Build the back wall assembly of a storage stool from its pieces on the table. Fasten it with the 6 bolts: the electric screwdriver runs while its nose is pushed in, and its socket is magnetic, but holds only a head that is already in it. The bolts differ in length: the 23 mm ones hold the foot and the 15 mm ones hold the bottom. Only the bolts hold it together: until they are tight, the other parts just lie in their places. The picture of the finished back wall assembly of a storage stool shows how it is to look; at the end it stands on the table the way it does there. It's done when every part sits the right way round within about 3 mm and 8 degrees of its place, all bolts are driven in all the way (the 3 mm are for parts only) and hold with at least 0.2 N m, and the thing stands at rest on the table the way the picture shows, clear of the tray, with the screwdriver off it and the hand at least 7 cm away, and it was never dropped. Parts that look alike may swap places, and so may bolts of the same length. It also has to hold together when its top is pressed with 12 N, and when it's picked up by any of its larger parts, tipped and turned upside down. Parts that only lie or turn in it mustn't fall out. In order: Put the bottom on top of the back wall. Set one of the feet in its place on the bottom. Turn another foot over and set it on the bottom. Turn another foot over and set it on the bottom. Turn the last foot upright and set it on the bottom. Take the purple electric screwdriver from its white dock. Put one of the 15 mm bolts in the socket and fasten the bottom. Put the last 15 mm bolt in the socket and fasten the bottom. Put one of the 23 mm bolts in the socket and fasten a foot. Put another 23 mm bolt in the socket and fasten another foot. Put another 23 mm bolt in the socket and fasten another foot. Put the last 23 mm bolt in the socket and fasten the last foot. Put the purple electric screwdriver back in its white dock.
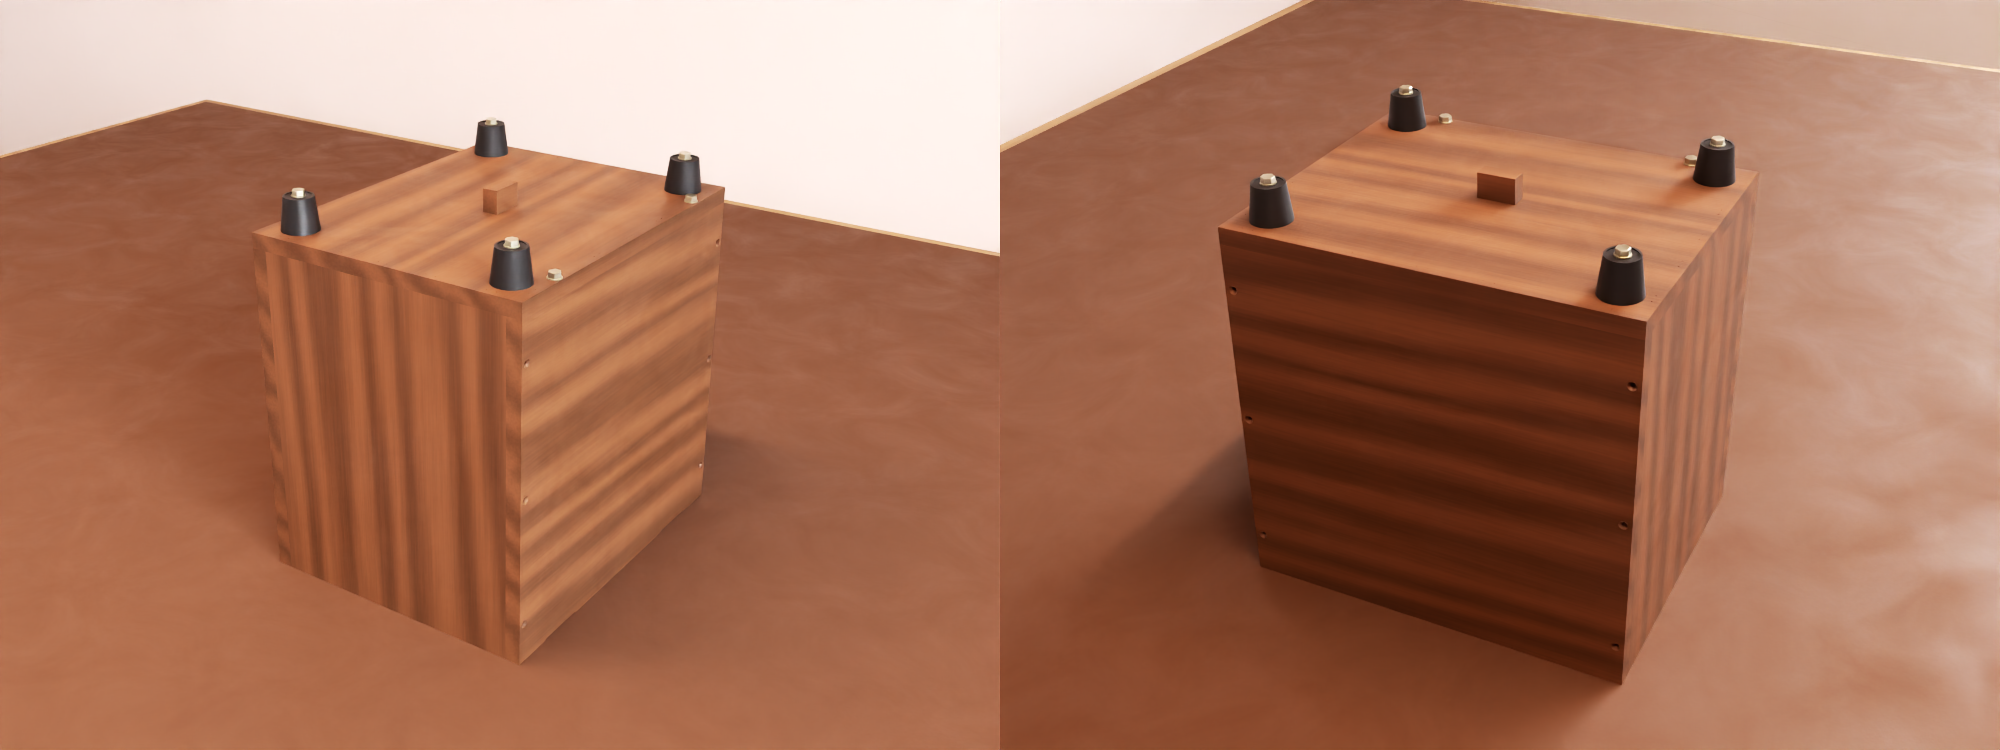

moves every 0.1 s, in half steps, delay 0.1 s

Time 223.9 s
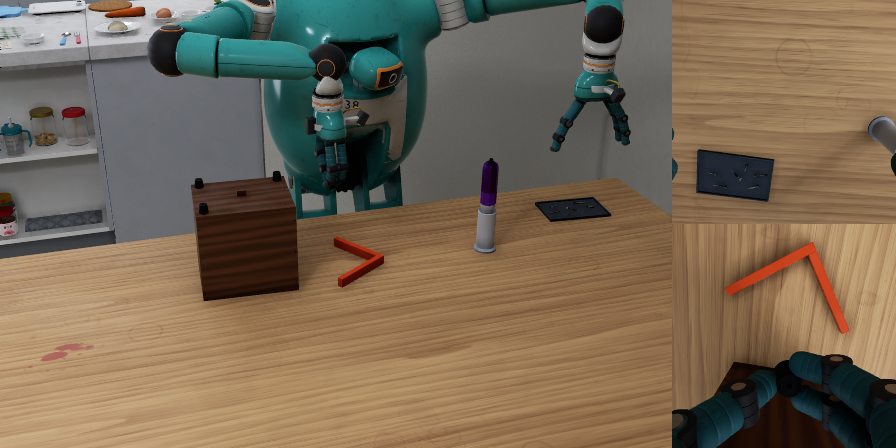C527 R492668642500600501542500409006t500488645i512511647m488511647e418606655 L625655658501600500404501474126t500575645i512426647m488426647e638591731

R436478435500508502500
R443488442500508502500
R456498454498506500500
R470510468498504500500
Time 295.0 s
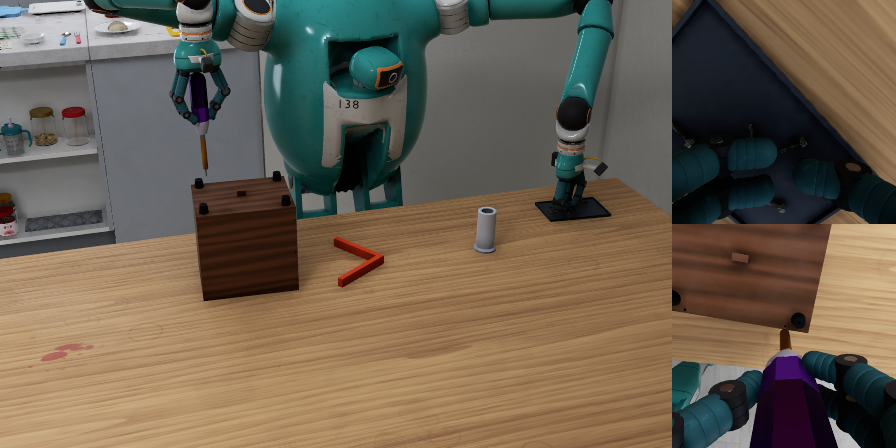C527 R433635647499600501409499458021t500482645i512519646m488520646e380587698 L630714702505600506441508420008t500513629i512488631m488488631e645604750

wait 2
R500500500 L500502502498498502500
R498502500 L498506502493494505500
R496506501 L498510502491494507500
R498508502 L500514502493496507500
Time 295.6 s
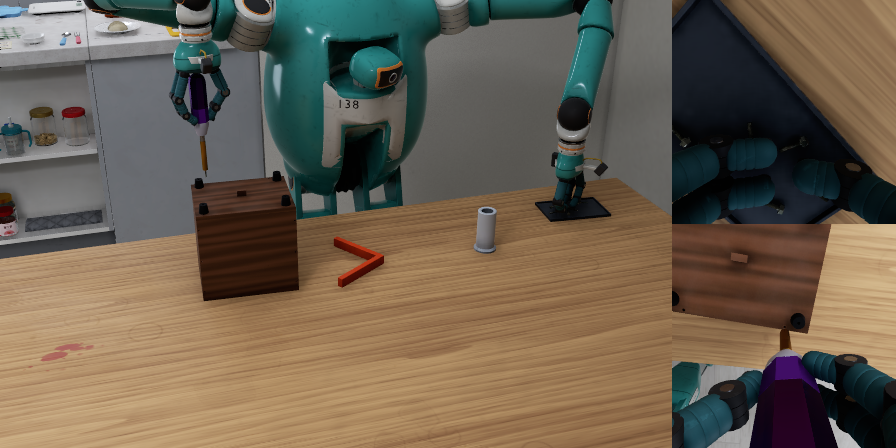C527 R432636647499600501409499458021t500482645i512519646m488520646e380587698 L630715703503600503443504418008t500513629i512488631m488488631e645604751

R500508500 L502514502495496503500
R500508500 L502512500498498502500i500501500m500501500
R500508500 L500510500t500496500i500505500m500505500
R500506500 Li500505500m500505500
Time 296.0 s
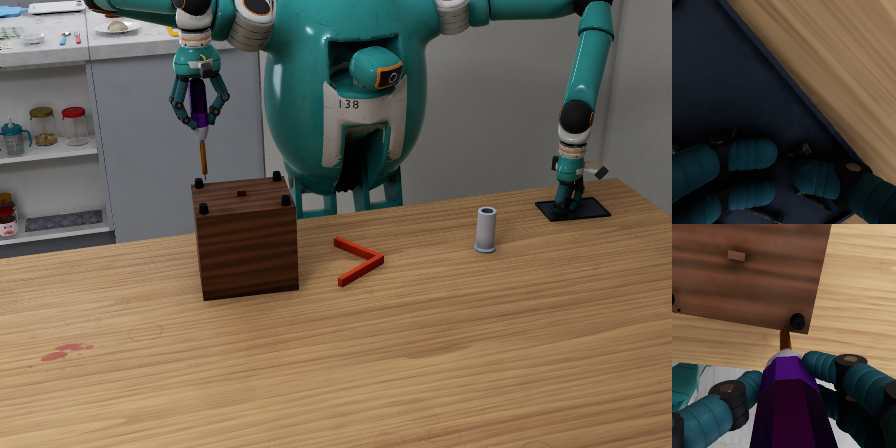C527 R432638647499600501409499458021t500482645i512519646m488520646e379587699 L630718703500600501444501417008t500513629i512488631m488488631e645605752

R502504500 L500506500t500496500i500505500m500505500
R502504500 Lt500496500i500505500m500505500
L500506500
R500502500 Lt500497501
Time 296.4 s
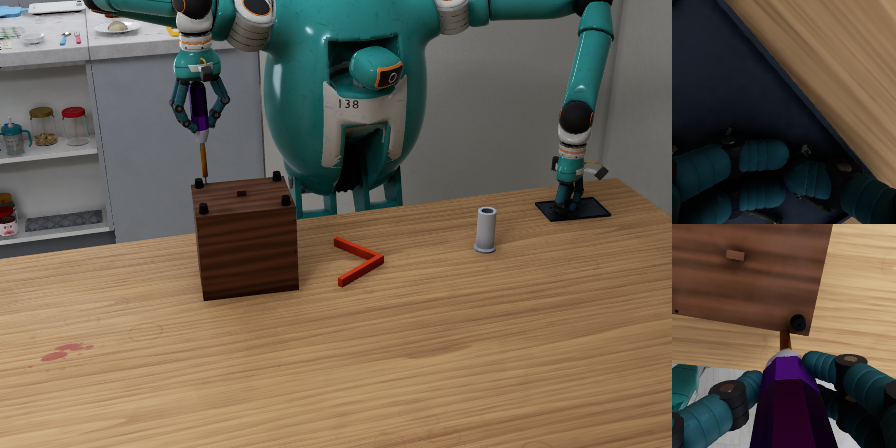C527 R432640647499600501409499458021t500482645i512519646m488520646e379587699 L630718703500600500444500417000t500508629i512495630m488495630e645605752

Lt500501500
R502498500 Lt500498499i500502499m500502499
hold
hold
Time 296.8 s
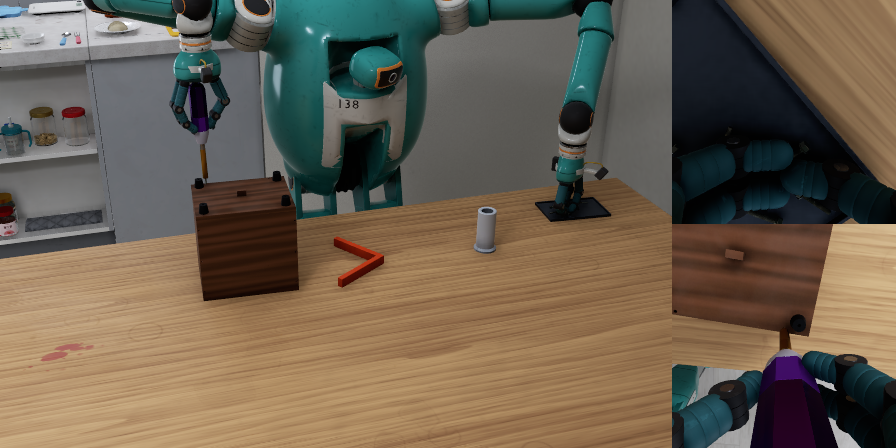C527 R432640648499600501409499458021t500482645i512519646m488520646e379587699 L630718703500600500444500417000t500507628i512496629m488496629e645605752

L500500502
L500492502
L502486500
L502480498
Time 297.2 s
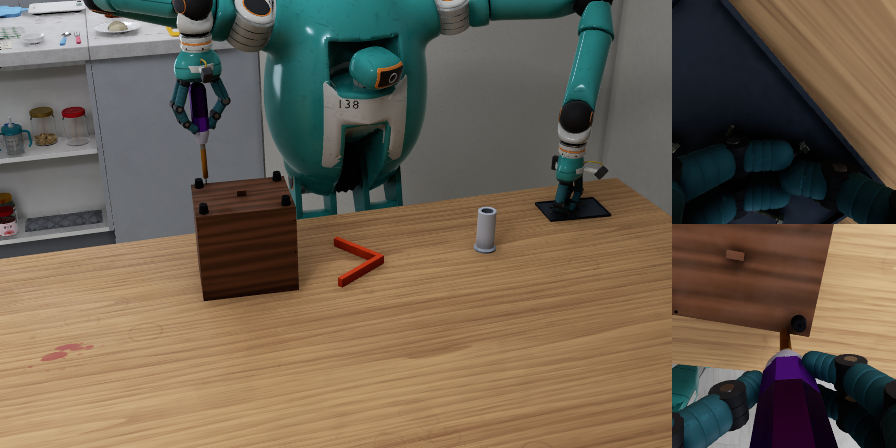C527 R432640647499600501409499458021t500482645i512519646m488520646e379587699 L630717703500600500444500417000t500506628i512496630m488497629e645605752

L500484500
L498492500
hold
hold
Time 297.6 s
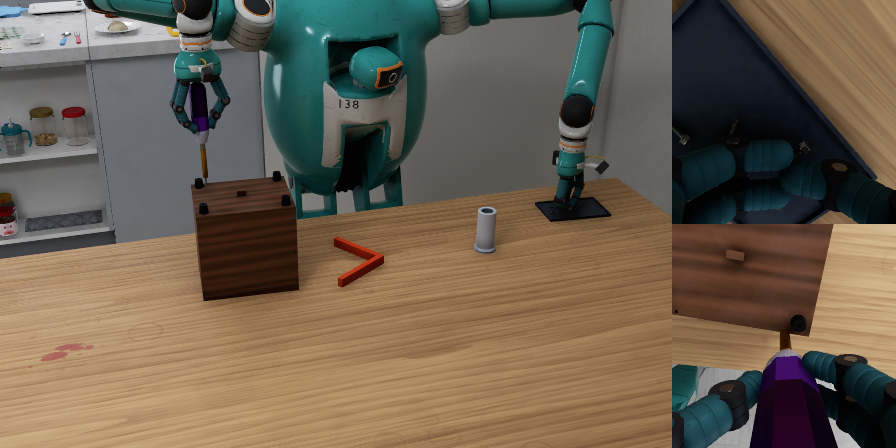C527 R432640647499600500409499458021t500482645i512519646m488520646e379587699 L630714703500600500444500417000t500506628i512496630m488497629e645603753

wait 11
R500500500 L496496497500502502500
R500504500 L489490494499506504500
R500508500 L473478488497512506500
R500510500 L458470482497516508500
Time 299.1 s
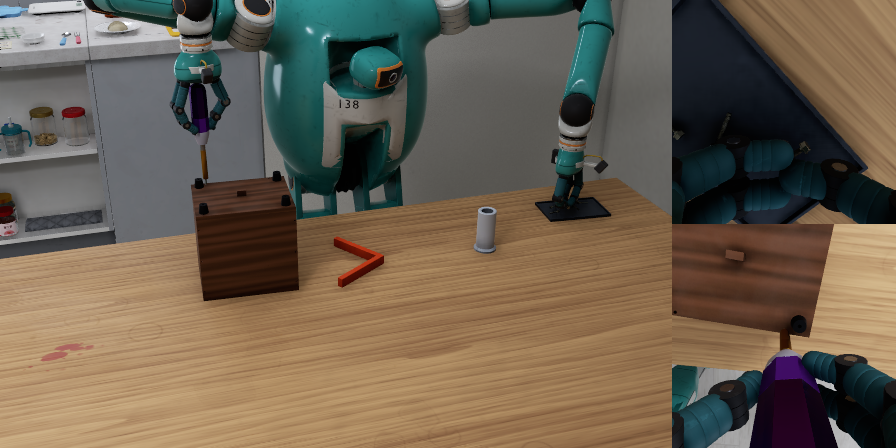C527 R432641647499600500409499458021t500482645i512519646m488520646e379587699 L628713702498600500441499419000t500506628i512496630m488497629e645603753

R500510500 L439462471497520510500
R500508500 L424458463494524511500
R500510500 L416460462494524513500e496492471
R500514500t500525488 L413462460494524513500
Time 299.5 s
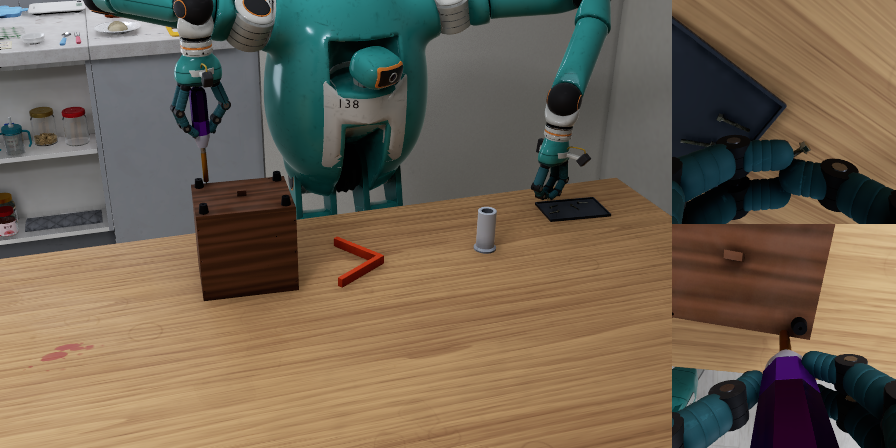C527 R433642647499600500409499458020t500482645i512519646m488520646e379587699 L614704695491600497430491429000t500506628i512496630m488497629e645601752

R500512500 L409464459492526513500
L409462457492526513500
R498510502 L411464457492524513500
L411466459490524513500e487500450
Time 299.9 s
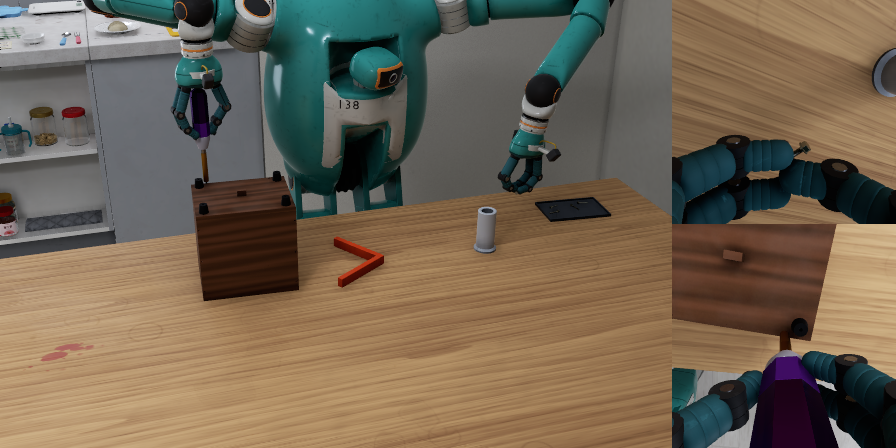C527 R433643647499600500409499458020t500482645i512518646m488520646e379587699 L591696685479598494418479447000t500506628i512496630m488497629e643601740

L408466461490524513500
R498510498 L407466461490524511500
L407468459488524512500
L411470459488522512500
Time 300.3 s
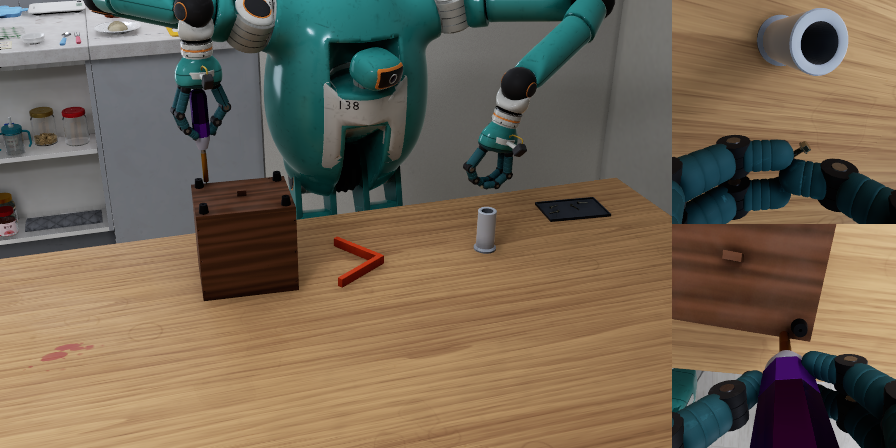C527 R433643647499600500409499458020t500482645i512518646m488520646e379587699 L573689678471595492412470462000t500506628i512496630m488497629e640602731

R500510502 L411470457486522512500e471502444
L411468455486524510500
L411468457486522510500
L411470457486522512500
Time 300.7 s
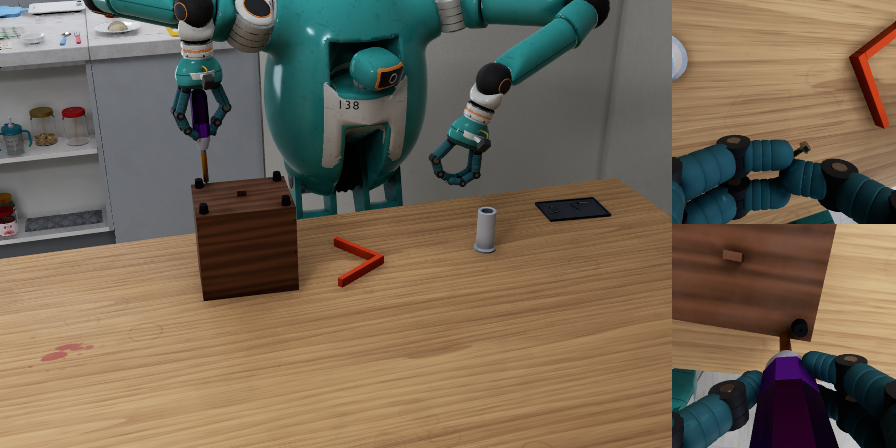C527 R433644647499600500409499458020t500482645i512518646m488520646e379587699 L553682669461592490410460482000t500506628i512496630m488497629e633603718

L409468455484522512500
L409468457484522510500e455504445
L409468459484522510500
L407468459483520510500
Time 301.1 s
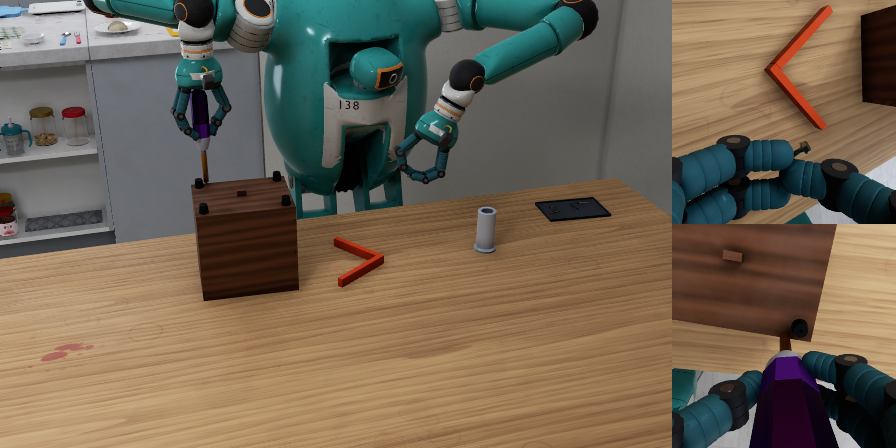C527 R433644647499600500409499458020t500482645i512518646m488520646e379588698 L533676659452587487412452501000t500506628i512496630m488497629e624605706

L407472457483520510500
L405472455482520512500
R498510502 L405472457482520512500e437508457
L407470461481520509500
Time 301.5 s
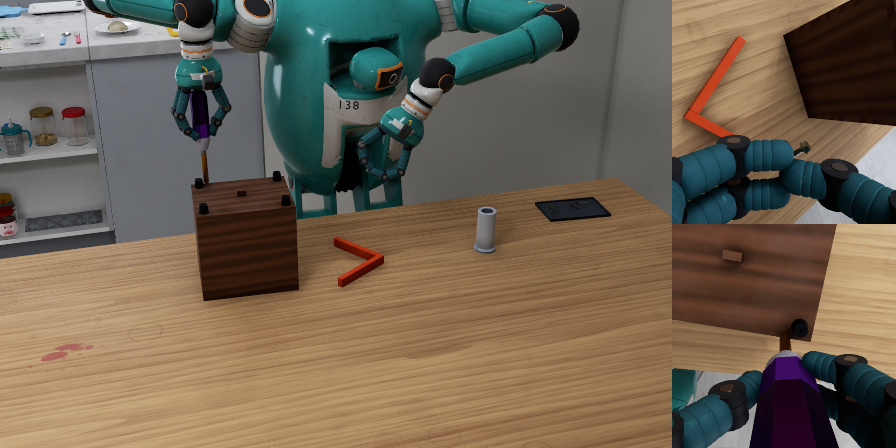C527 R433644647499600500409499458020t500482645i512518646m488520646e379588698 L512669650443581485418446521000t500506628i512497630m488497629e612608695

L410472463479518509500
L416476464481518509500
R500510500 L434478469483516508500
L451484477487512506500
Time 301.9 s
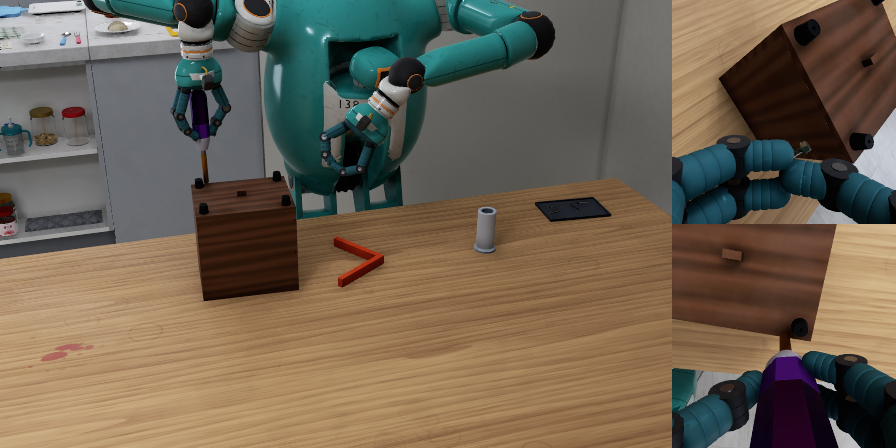C527 R433644647499600500409499458020t500482645i512518646m488520646e379587699 L493663642436575483426446541000t500506628i512497630m488497629e598609687

L468490485491506505500
L483496492494504503500
hold
hold
